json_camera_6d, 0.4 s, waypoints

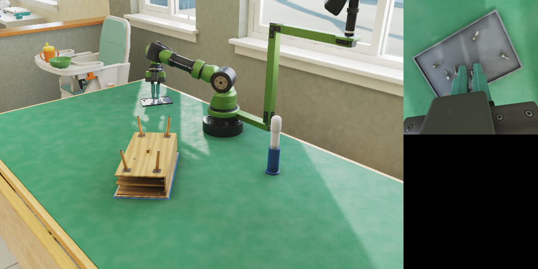R -228 -186 2043, -1 100 9, -100 -1 1, 11. Camera 717, 0 -91 -42
{"arm": {"position": [-0.228, -0.186, 2.043], "rotation": [-0.014, 0.087, -0.996, -1.000, -0.014, 0.013], "gripper": 0.011}}

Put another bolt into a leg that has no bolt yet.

{"arm": {"position": [-0.229, -0.186, 2.043], "rotation": [-0.002, 0.088, -0.996, -1.000, -0.015, 0.001], "gripper": 0.000}}
